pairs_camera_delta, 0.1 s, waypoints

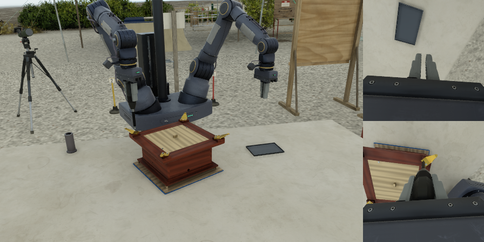R -198 -95 1196, 4 93 37, -71 -23 66, 31. L 380 -118 1387, 3 93 37, -38 -33 86, 8. Base. Camera 659, -3 -93 -37

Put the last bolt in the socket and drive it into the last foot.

R: position x=+0 y=-1 z=+0 rotation rx=+0.0 ry=-0.1 rz=-0.3 grip=-10 | L: position x=+0 y=+0 z=+0 rotation rx=-0.3 ry=-0.5 rz=+0.5 grip=+1 | base forward=+0 left=+0 turn_left=+0.0
